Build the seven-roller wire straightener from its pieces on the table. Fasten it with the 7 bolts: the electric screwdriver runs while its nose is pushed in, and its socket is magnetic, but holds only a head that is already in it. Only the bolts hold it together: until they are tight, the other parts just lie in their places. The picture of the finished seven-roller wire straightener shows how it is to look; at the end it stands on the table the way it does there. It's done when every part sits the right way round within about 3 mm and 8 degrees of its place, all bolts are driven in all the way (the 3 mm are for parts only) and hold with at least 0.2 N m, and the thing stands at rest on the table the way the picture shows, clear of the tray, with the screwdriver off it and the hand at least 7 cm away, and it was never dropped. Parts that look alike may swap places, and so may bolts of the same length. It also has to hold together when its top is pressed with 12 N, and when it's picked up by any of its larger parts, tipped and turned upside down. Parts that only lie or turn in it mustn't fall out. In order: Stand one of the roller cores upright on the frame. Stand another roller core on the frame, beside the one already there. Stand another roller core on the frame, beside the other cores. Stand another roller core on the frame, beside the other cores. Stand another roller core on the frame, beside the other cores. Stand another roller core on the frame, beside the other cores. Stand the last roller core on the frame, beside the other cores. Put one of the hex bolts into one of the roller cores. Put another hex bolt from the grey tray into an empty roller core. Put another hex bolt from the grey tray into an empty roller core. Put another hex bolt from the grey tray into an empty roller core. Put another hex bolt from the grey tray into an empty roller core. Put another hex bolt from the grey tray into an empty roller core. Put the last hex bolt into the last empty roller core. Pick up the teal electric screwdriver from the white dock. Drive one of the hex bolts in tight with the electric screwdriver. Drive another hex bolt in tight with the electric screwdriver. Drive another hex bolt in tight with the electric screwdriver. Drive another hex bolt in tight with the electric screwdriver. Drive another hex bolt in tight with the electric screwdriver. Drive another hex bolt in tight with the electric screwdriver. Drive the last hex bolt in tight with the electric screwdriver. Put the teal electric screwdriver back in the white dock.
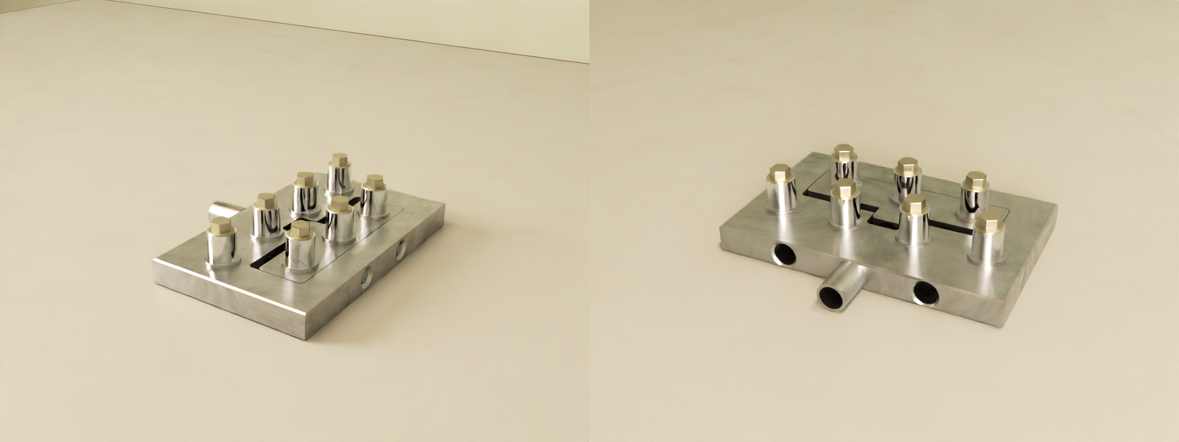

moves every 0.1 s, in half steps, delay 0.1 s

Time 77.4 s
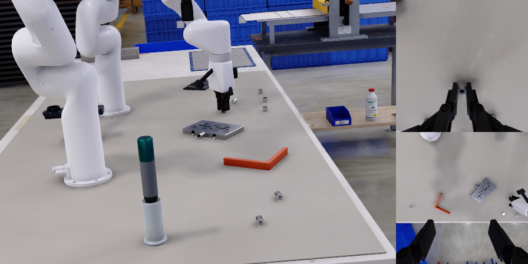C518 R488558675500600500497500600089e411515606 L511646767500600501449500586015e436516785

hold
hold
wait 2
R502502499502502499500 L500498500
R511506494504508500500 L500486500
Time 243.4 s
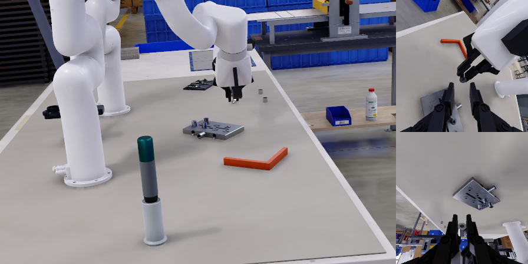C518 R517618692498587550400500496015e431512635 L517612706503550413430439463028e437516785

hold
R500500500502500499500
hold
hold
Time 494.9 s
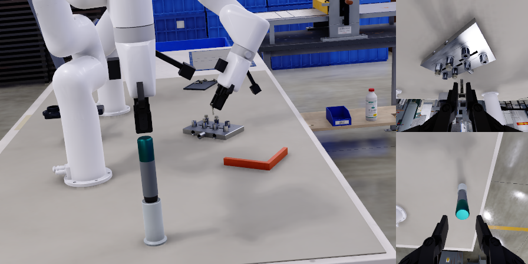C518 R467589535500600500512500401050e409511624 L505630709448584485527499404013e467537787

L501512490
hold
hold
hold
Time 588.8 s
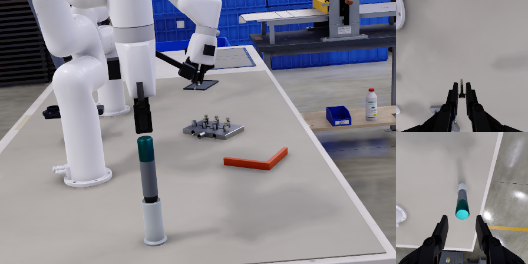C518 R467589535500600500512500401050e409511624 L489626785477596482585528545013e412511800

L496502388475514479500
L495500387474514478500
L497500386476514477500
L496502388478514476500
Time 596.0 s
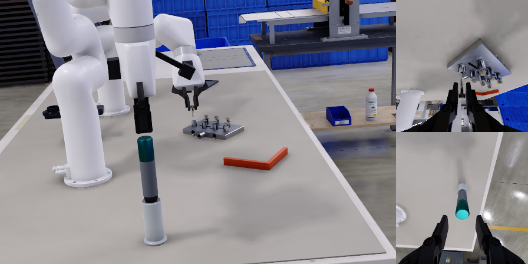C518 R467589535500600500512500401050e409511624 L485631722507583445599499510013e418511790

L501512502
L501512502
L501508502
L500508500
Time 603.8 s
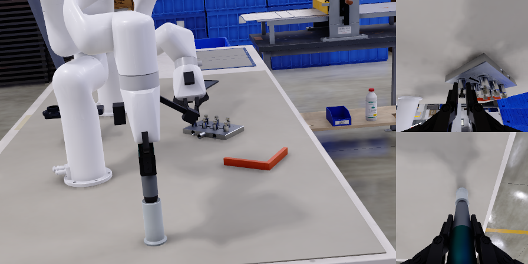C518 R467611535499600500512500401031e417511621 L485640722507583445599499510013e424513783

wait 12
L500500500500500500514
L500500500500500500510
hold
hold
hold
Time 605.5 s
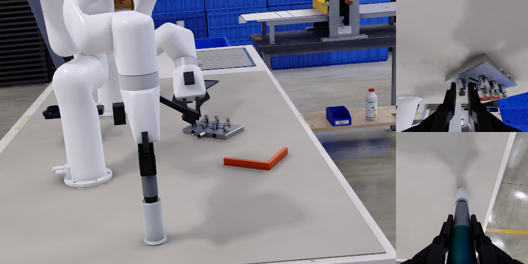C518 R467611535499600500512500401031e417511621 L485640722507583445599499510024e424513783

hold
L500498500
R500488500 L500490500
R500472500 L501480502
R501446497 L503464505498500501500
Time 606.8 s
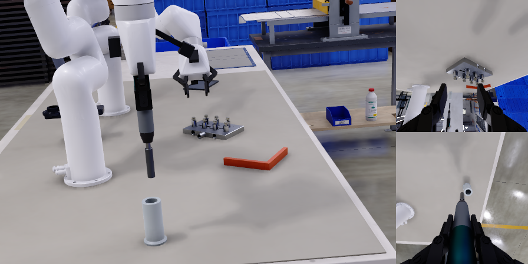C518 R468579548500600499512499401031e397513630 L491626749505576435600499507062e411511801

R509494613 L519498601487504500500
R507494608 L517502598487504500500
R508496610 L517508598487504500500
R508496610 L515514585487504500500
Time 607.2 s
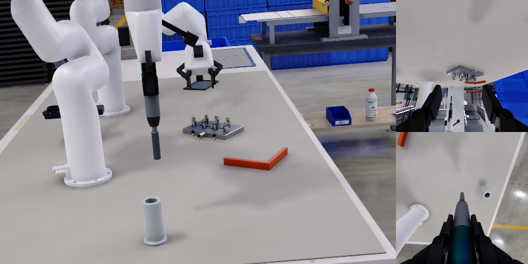C518 R469578571499600499512499401031e384518637 L494626770503569428600500504070e418511800

R509496612 L513520575489502501500
R508496607 L509522545494502501500
R507496613 L507522526
R506496611 L504514507
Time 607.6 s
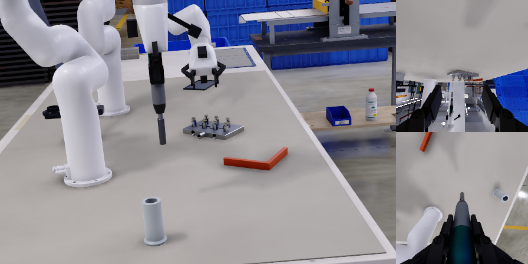C518 R471578594499600499512499401031e375523641 L496630783502564423600500502070e431513798

R508494614
R509494612 L500502500
R509496612
R509496612
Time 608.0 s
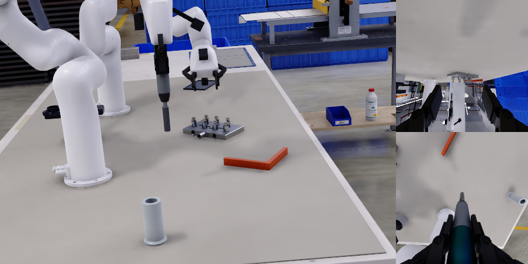C518 R473577615499600499512499401031e371526641 L497632783502564423600500502070e432514797

R508496610
R509494612
R509494609e510492501
R509494612
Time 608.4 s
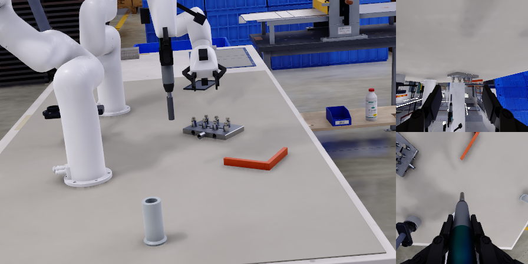C518 R474577638499600499512499401031e370527640 L497632784502564423600500502070e432514797

R508494610
R509494613
R509494609
R509494612
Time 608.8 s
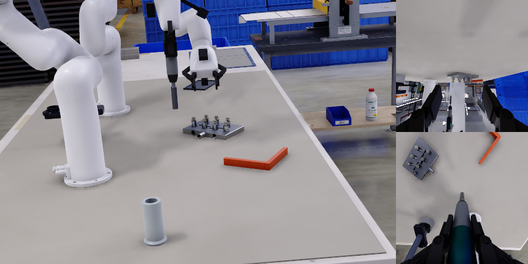C518 R476576664499600499512499401031e375523640 L497632783502564423600500502070e432514797

R508494614
R508494614e546476514
R509494612
R510494611
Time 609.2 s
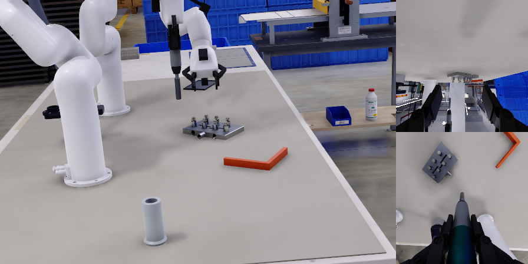C518 R478575688499600499512499401031e385518642 L497632784502564423600500502070e432514797

R510496611503500501500
R511494603
R508496594
R505496568
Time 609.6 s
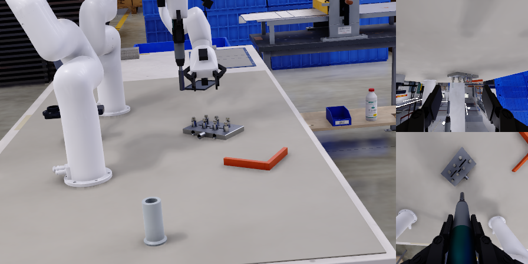C518 R480575708498600500512500401031e396514644 L497632784502564423600500502070e431514797

R504496545
R504496523
hold
hold
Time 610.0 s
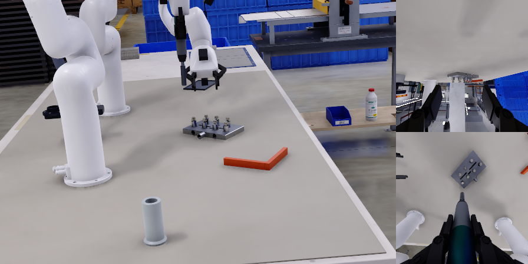C518 R481574718498600500512500401031e405512644 L497632783502564423600500502070e432514797

hold
hold
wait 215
R500502500
R503514501
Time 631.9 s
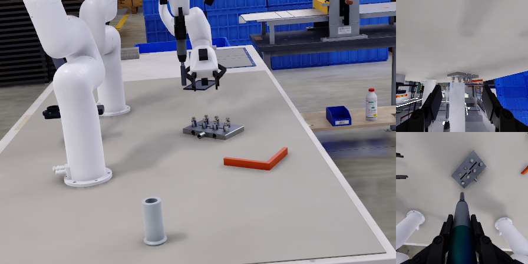C518 R481574718499600500512501401031e405513644 L497632784502564423600500502070e432514797

R504534500500502500500
R506562499
R508580498500504500500
R508580498
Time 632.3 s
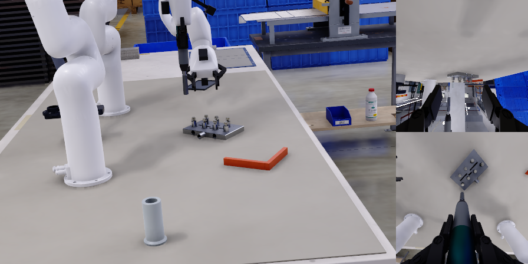C518 R482584718498600500511500401031e406512644 L497632783502564423600500502070e432514797

R506568499502504499500
R505548497
R504530498
R503510501
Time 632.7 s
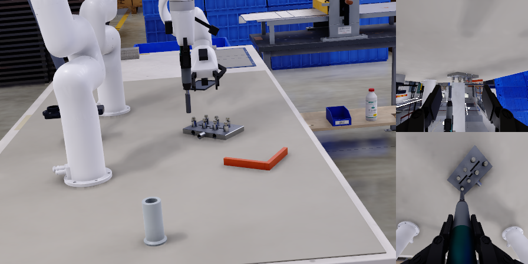C518 R483597718498600501509501400031e411512643 L497632783502564423600500502070e432514797

hold
hold
hold
Re508498493
hold
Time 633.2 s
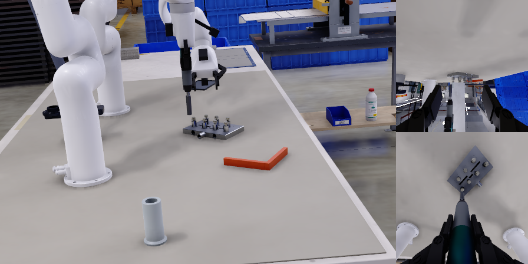C518 R483598718498600501509501400031e411512643 L497632783502564423600500502070e432514797

hold
hold
hold
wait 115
R503500501
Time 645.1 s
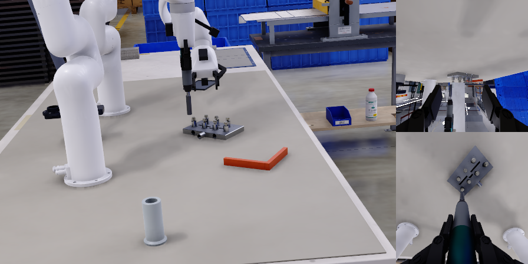C518 R483598718498600501509501400031e412512642 L497632783502564423600500502070e432514797

R507500501
R509502500
R510502501
R508502502
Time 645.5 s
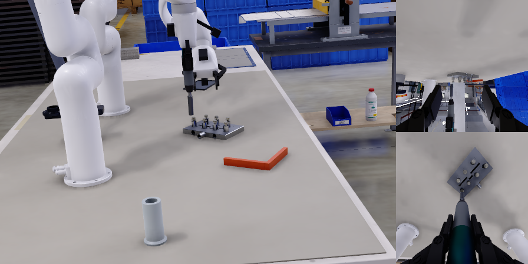C518 R485598718498600501509501400031e414511642 L497632783502564423600500502070e432514797

R510502501
R507502501
R502506499
R500504500
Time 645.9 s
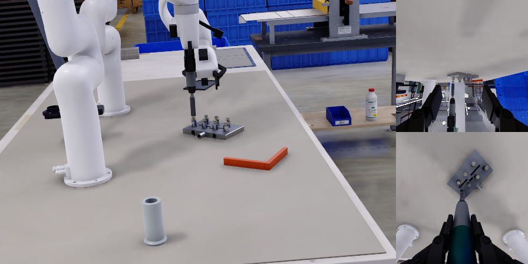C518 R486599718499600501509501400031e417511642 L497632783502564423600500502070e432514797

R500506500
R501504502
R500504500
hold
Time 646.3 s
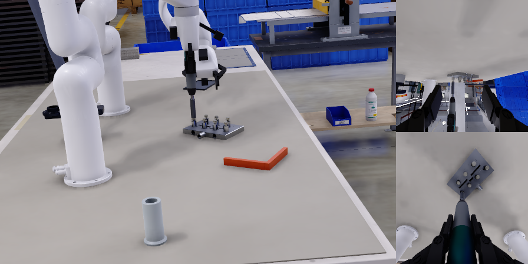C518 R486601718498600501509501400031e418511642 L497632783502564423600500502070e432514797

R500500500
hold
hold
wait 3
Re510500492
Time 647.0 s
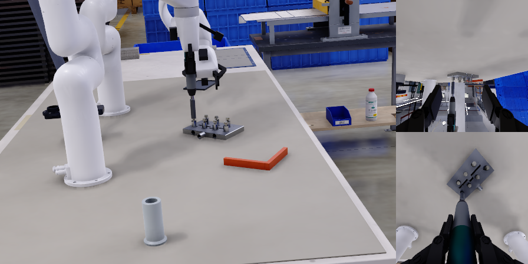C518 R486601718498600501509501400031e418511642 L497632783502564423600500502070e432514797

hold
hold
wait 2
R500500500
R500504500
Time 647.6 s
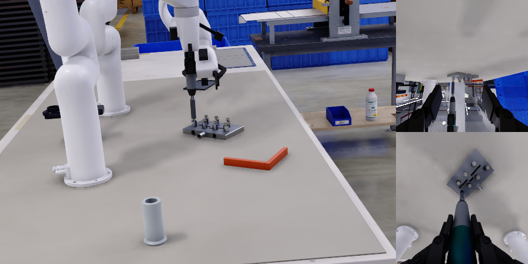C518 R486601718498600501509501400031e419511641 L497632783502564423600500502070e432514797

R500508500
R499510498
R498512496
hold
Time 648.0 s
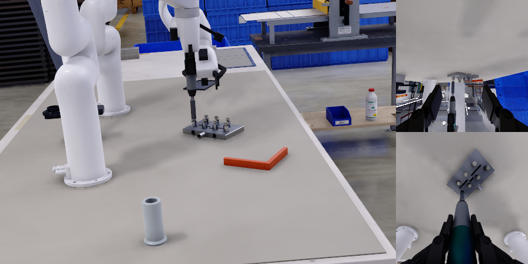C518 R486602718498600501509501400031e420511641 L497632783502564423600500502070e432514797

hold
R498510496
hold
hold
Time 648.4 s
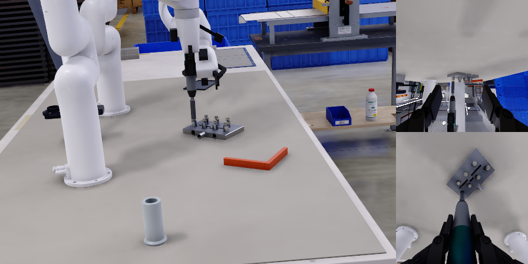C518 R486602718498600501509501400031e419511641 L497632783502564423600500502070e432514797

hold
R499510498
hold
hold
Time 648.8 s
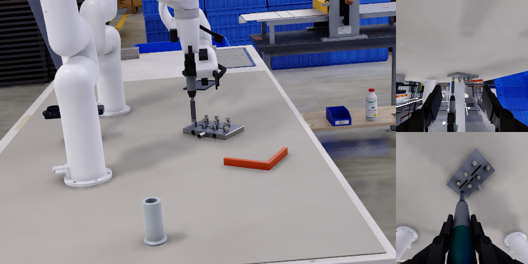C518 R486603718498600501509501400031e420511641 L497632783502564423600500502070e432514797

hold
R498510496
hold
hold
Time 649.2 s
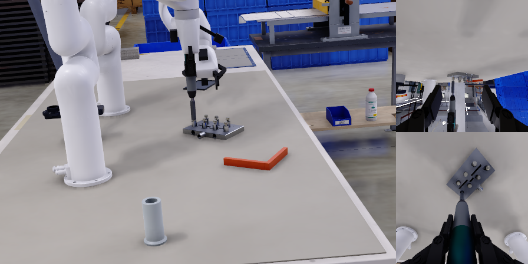C518 R486603718498600501509501400031e420511641 L497632783502564423600500502070e432514797

R499510498
hold
hold
hold
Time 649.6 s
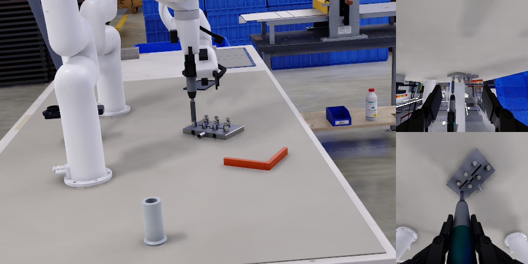C518 R486603718498600501509501400031e420511641 L497632783502564423600500502070e432514797

hold
R498510496
hold
hold
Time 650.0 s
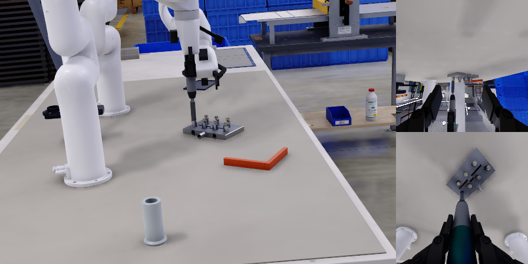C518 R486604718499600501509501400031e420511641 L497632783502564423600500502070e432514797

hold
R499510498
hold
hold
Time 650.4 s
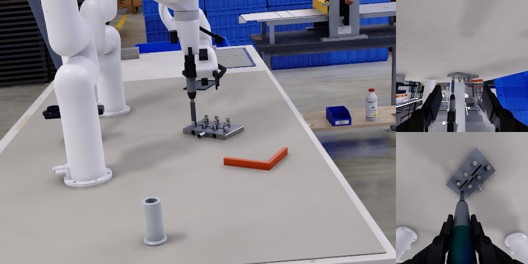C518 R486604718498600501509501400031e420511641 L497632783502564423600500502070e432514797

R498508496
hold
R498510496
hold
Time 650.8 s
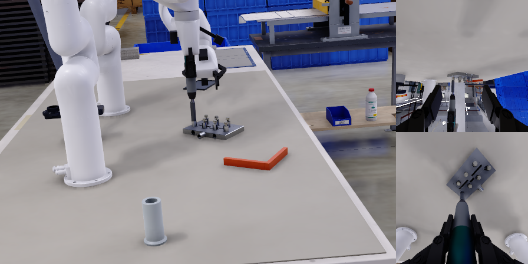C518 R486604718499600501509501400030e420511641 L497632783502564423600500502070e432514797

R498510496
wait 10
R498502496
R498494496
R498486496
R499478498
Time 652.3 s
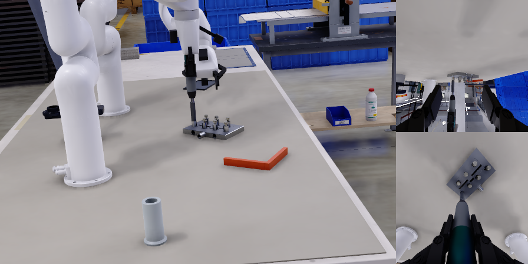C518 R486603718499600502509502400030e419511641 L497632783502564423600500502070e432514797

R503472496496496500500
R506474494498488501500
R509482488500478500500
R516488484500470500500
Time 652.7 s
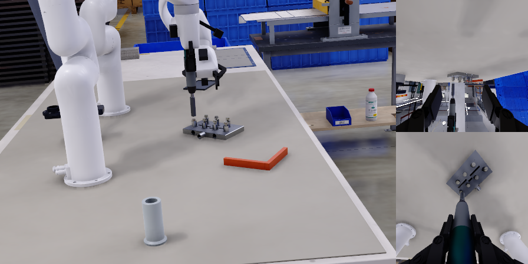C518 R487598717499600500517501402030e417511640 L497632783502564423600500502070e432514797

R517496481500464500500
R519498481500462500500
R515498482500464500500
R515498485500470500500
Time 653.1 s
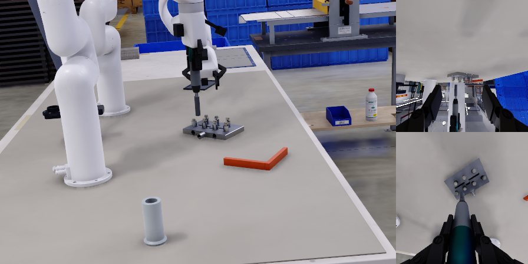C518 R491598713499600500543500410030e417511640 L497632783502564423600500502070e432514797

R509498488500478500500
R507498492500486500500
hold
R502498499
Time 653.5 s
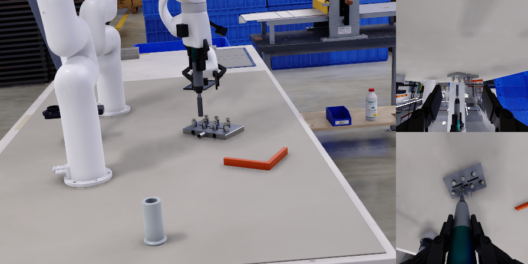C518 R492598711499600500553500415030e417511640 L497632783502564423600500502070e432514797

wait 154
R501500502
R505500504
R507502505
R508502507
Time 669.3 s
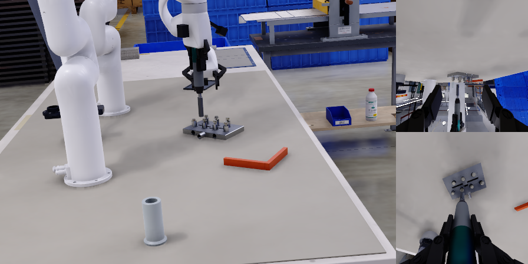C518 R492598711498600500553500415030e418511640 L497632783502564423600500502070e432514797

R508504507
R508502507
R505502504
R502504504
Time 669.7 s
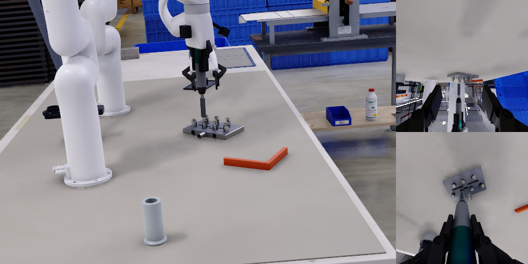C518 R494599713499600500553500415030e422511640 L497632783502564423600500502070e432514797

R500506500
R500506500
R500504500
R500502500
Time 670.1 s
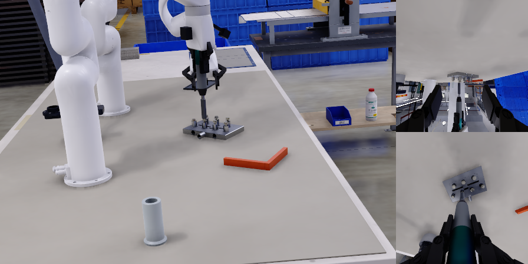C518 R495601713499600500553500415030e423511640 L497632783502564423600500502070e432514797

hold
R497500499
hold
hold
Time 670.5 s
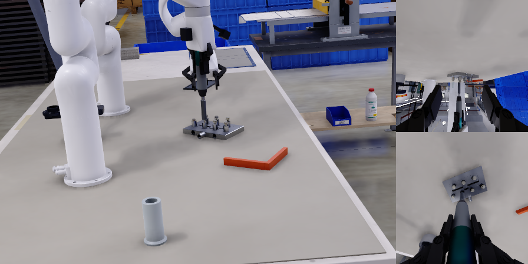C518 R494601713499600500553500415030e422511640 L497632783502564423600500502070e432514797

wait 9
R500502500
R500508500
R497512499
R497510499
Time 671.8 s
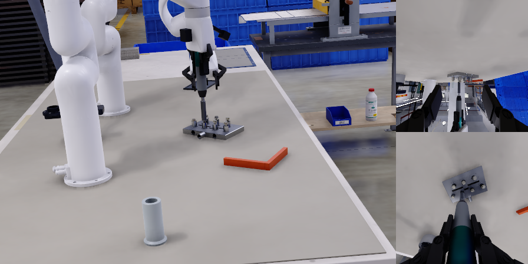C518 R494602713498600500553500415030e423511640 L497632783502564423600500502070e432514797

R496512497
hold
hold
hold
